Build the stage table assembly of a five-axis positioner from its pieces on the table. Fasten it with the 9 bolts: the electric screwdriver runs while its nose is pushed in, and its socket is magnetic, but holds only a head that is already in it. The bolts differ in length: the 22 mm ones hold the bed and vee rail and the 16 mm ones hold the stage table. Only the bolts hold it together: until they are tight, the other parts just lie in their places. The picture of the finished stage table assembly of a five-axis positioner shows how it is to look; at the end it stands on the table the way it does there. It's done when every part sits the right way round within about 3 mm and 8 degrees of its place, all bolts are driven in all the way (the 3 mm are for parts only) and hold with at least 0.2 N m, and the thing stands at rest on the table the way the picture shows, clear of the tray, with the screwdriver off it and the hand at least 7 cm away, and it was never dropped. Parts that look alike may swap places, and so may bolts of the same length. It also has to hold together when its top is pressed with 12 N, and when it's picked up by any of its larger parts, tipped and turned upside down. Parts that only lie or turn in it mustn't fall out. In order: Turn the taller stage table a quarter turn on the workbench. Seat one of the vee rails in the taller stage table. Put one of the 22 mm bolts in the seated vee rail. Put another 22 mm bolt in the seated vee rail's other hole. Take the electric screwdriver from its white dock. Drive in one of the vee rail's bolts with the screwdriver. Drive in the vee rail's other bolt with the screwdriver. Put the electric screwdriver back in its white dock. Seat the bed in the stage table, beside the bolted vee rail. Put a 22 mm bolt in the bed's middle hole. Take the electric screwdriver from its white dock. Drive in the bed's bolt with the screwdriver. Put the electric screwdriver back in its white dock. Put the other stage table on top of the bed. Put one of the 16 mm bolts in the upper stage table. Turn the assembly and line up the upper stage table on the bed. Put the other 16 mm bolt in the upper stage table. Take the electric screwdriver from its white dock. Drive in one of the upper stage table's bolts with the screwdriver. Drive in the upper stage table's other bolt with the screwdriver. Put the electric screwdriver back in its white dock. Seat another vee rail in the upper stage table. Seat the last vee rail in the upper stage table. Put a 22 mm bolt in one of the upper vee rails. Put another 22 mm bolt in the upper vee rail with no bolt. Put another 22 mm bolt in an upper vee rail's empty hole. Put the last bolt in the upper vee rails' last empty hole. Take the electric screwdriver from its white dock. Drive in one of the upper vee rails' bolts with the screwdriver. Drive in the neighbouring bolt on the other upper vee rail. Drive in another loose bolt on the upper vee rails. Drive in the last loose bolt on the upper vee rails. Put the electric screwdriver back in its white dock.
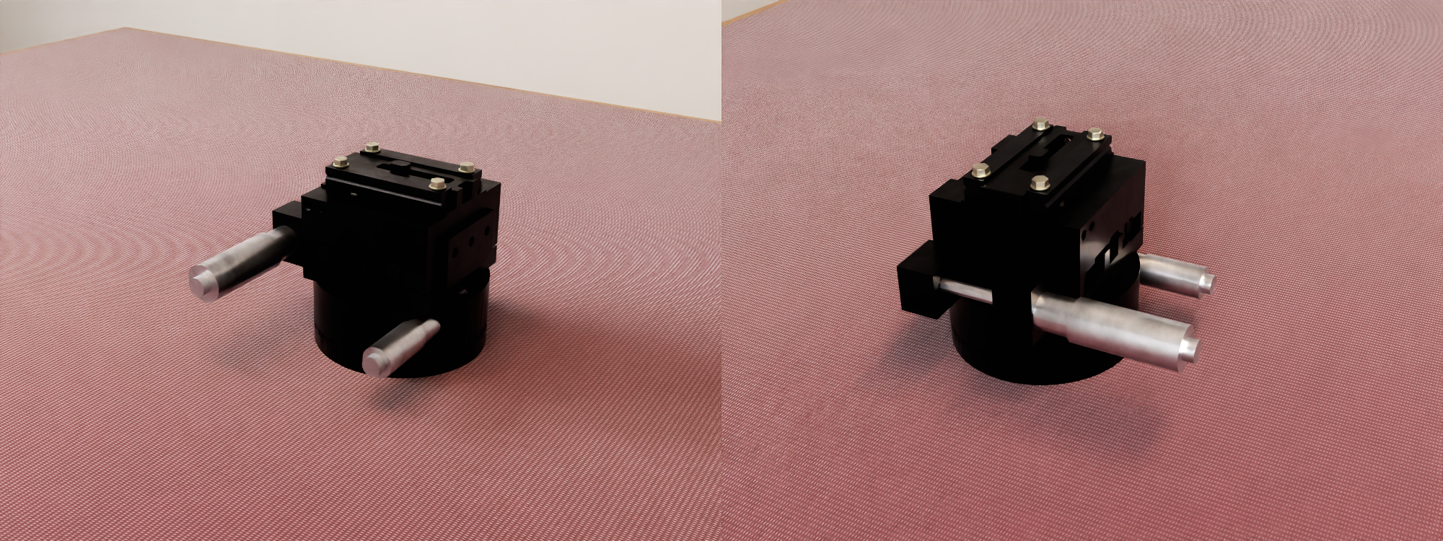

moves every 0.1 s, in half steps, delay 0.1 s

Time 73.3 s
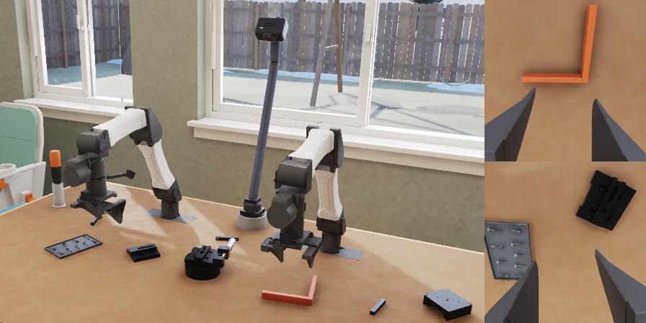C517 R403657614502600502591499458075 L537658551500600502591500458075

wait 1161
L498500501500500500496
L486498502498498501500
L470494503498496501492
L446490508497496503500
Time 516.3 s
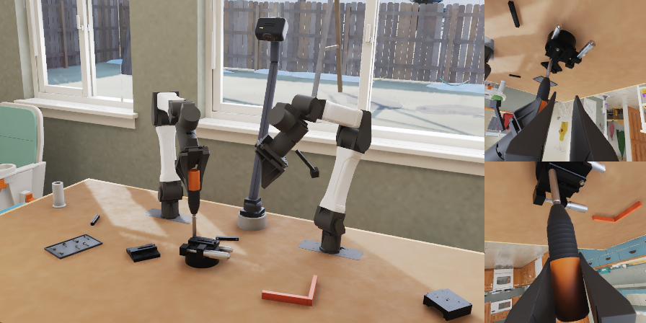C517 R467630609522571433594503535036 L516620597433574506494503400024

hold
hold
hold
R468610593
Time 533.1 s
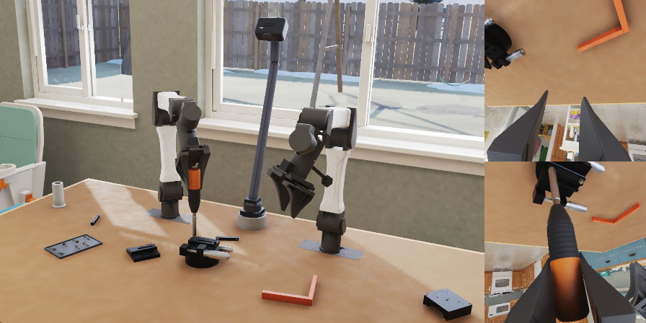C517 R467626607522571434594503535036 L533630564453587482551510414044

R410438498480530496500 L583532437513454488504
R392446508482536497500 L588532440513456488500
R381452515482540497500 L592532445514456490504
R378458527483542499500 L597532449515456489500
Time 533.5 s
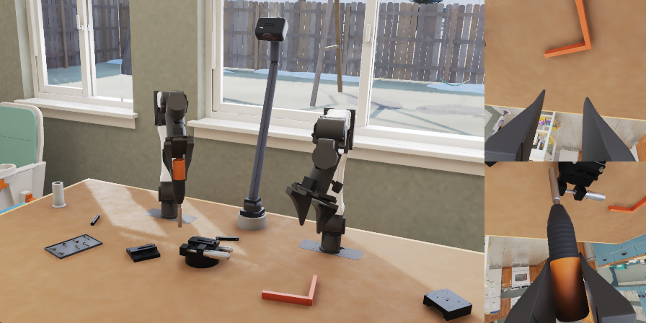C517 R453621610512570429598504520036 L546636553465591478572511431051

R376460534483544499500 L603532454515456489504
R381460536484546501500 L607534459516454491500
R385460535482546501500 L609536467516454491503
R389460528482546503500 L609538475516456491500
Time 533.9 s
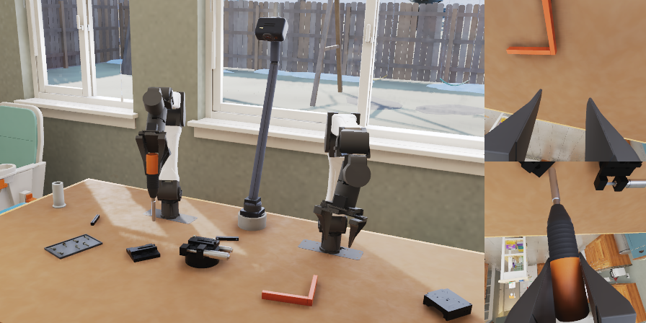C517 R432620617493570429600504494036 L563641544477595478588511453059

R386460518482546503500 L611542481516456491500
R385460514485546505500 L614542490517456493500
R381456515483546507500 L618542497517456493500
R378454518483546507500 L618540504517454493500
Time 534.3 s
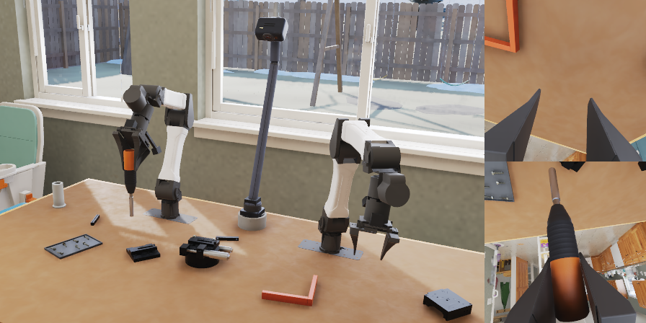C517 R413619624474570434594504467036 L582648541487598482597509479062

R375454523484546509500 L619540512517454493500
R376456534484546509500 L615542521517456495500
R379458541485546511500 L614544530518456497500
R380458553485548513500 L614544536518456497500
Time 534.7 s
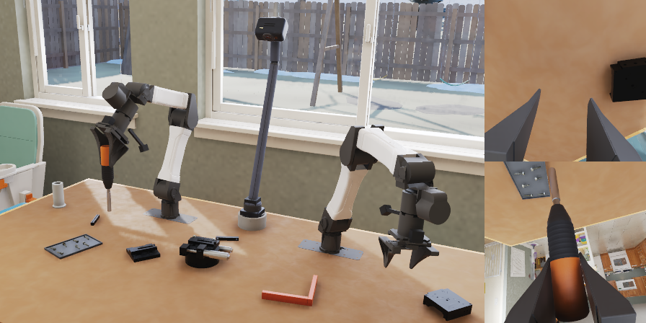C517 R394618631457570444582504443036 L602655542495599489600506506062

R387456562486546515500 L611542541518458497500
R392454571488546514500 L599540543516462497500
R395452580488546516500 L584540541514466498500
R399452587490546516500 L560542534510476499500
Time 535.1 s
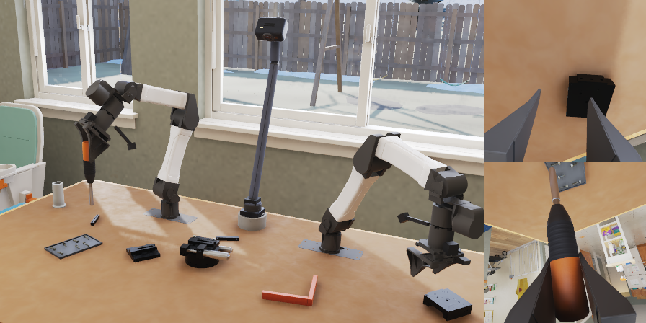C517 R377617643443570458563505423036 L621662548499600498595502531062

R401452595491546517500 L539544524506484498500
R401448595493546517500 L521542514
R400444591493544519500 L509538508
R395442588493542519500 L503528503
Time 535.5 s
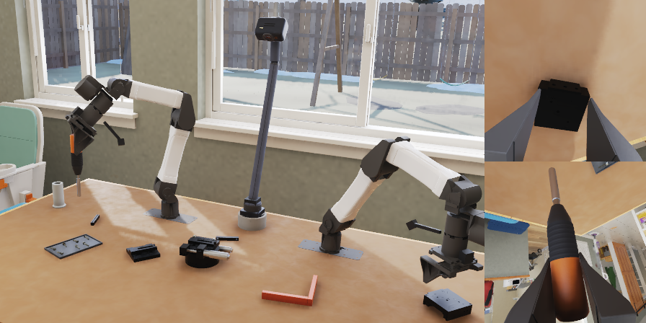C517 R363615660433570475540505408036 L629668553500600502591499541062

R391446590495538518500
R393450595495536518500
R397454600497536518500
R406456604500536519500
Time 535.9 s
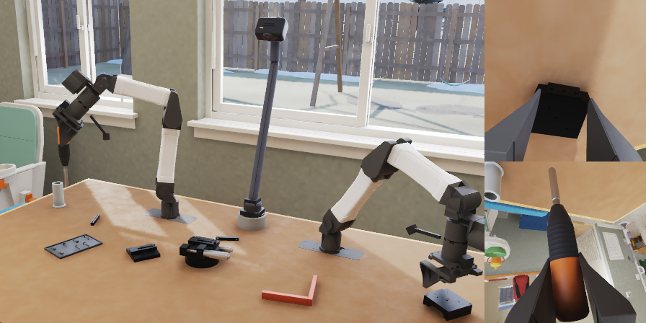C517 R348612675429570491518505402036 L629671553500600502591500541062

R414456608500534519500
R421456612500532519500
R428458614500532519500
R438462607501528518500
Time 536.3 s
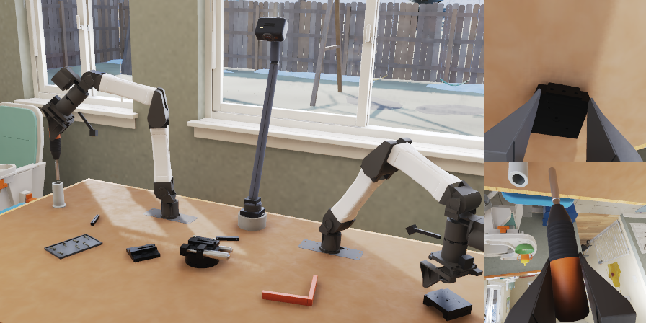C517 R336612693429570505498505400036 L629671553500600502591500541062

R451468592501522518500
R464478565503516518500
R475486541
R477492522
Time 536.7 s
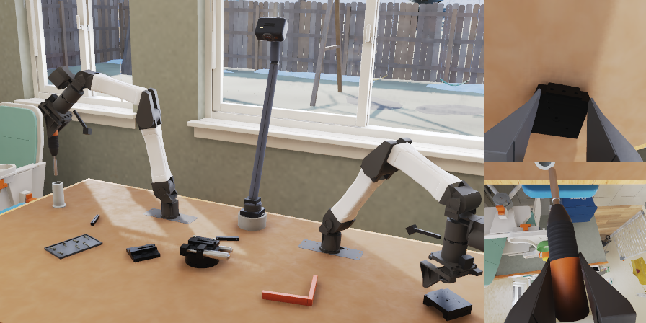C517 R329614709430570515484505401036 L629671553500600502591500541062

R481494512
R483482507
hold
hold
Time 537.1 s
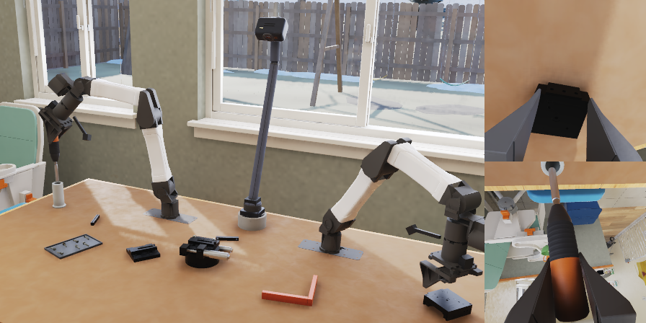C517 R329620711432571516482506402036 L629671553500600502591500541062

R485446505503500524500
hold
hold
hold
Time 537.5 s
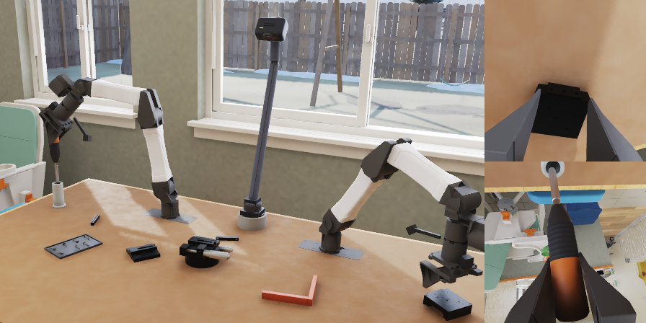C517 R329620711431571516482505402036 L629671553500600502591500541062

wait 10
L501512502
L498520499502500501500
L498526499
L499526496501500502500
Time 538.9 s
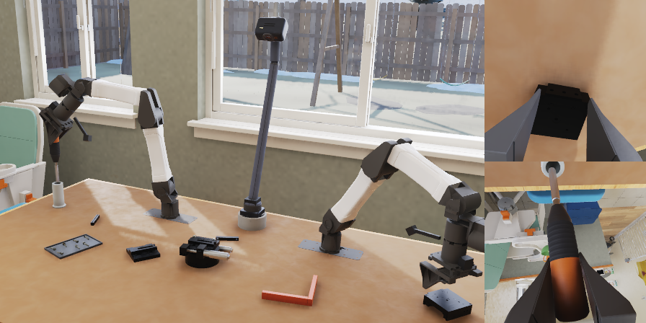C517 R329620711431571516482505402036 L629672553499600502591500541062

L500524494
L500518492
L500514494
hold
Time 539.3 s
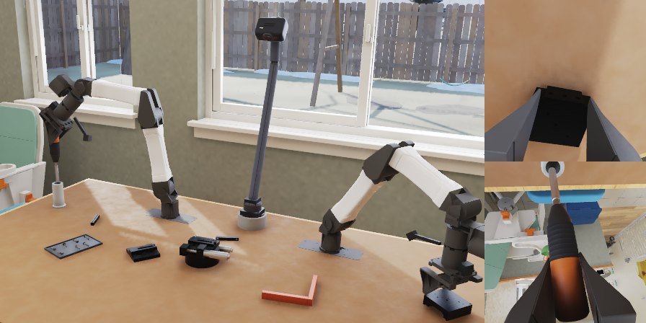C517 R329620711431571516482505402036 L629675552499600502591500541062

hold
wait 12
L501506498
L502506501
L501506502500500500500
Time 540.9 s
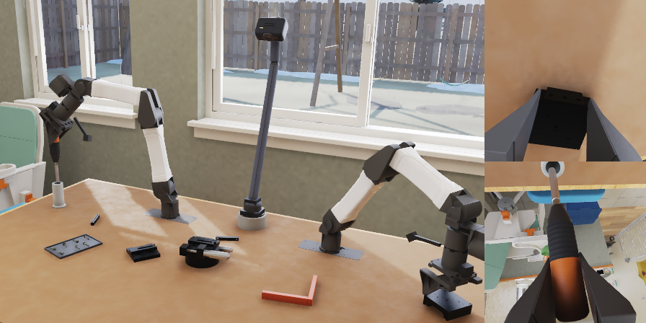C517 R329620711431571516482505402036 L629676552499600503591500541062

hold
hold
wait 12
L502502499500500500460
L502502499500500500460
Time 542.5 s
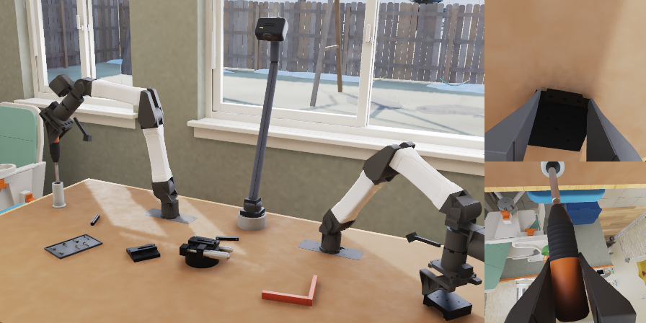C517 R329620711431571516482505402036 L629677553499600503591500541062

L502502499498500501460
L501502498498500501490
L500502500500500500490
L500502506500506500490
L499502517501518502500
L494502527503530503500
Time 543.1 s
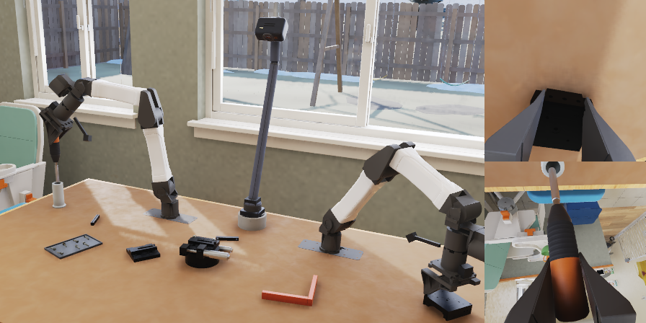C517 R329620711431571516482505402036 L629676553499600503591500541052

L492500536505536503500
L490500543507536504500
L488500550510536505500
L485500555512536507500
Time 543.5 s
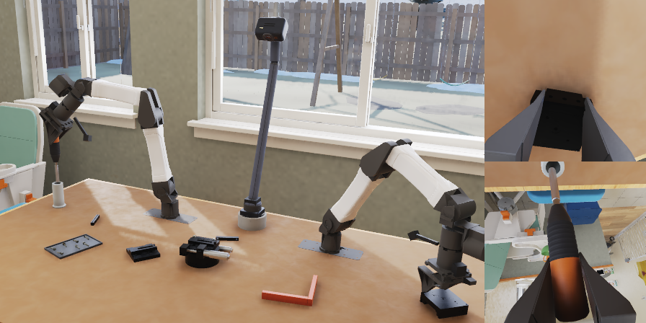C517 R329620711431571516482505402036 L629676555500600501597500522052

L485500559513536509500
L483500562515536508500
L483500562515536508500
L485498559514536506500
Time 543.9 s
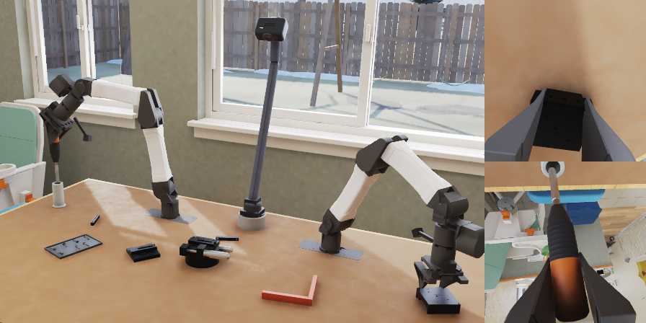C517 R329620711431571516482505402036 L629677558500600500600500500052

L484498557514536506500
L486498557514536506500
L487498554514536506500
L486498550514532506500
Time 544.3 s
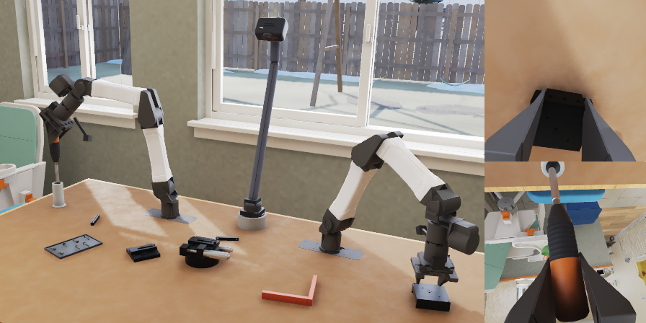C517 R329620711431571516482505402036 L629677562500600501598500478052

L487498546514526504500
L488496541514518504500
hold
hold
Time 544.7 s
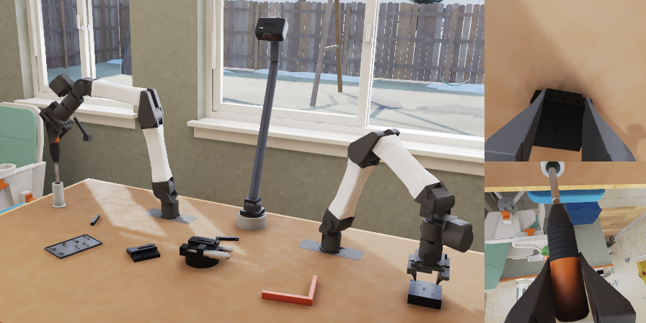C517 R329620711431571516482505402036 L628677565501600501592500462052

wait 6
L490496528
L492496521509500503500
L494496514505500503500
L496498507502500501500
L499498502500500500515
L501498502500498500511
